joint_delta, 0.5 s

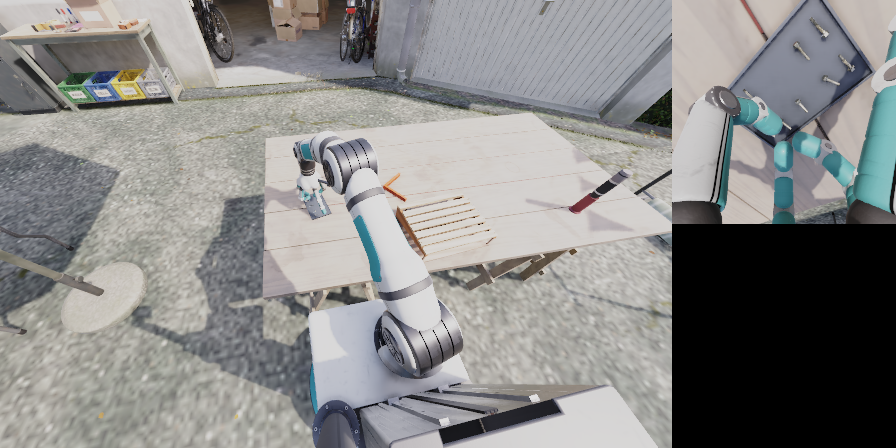R joints -13 58 66 0 55 -80, 719 156 805, 0 -1 -100, -5 100 -1, 16, tips 0 -16 133, 113 -37 129, 9 13 133, -10 13 133, -112 -36 130. Torso joints 637. Base. Head -11 55. Camera 15 174 1573, 57 -11 -82, -18 -98 0

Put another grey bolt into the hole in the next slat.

R497510542502448461503t500498500i500500500m501501500r499502500l500500500 B500500500
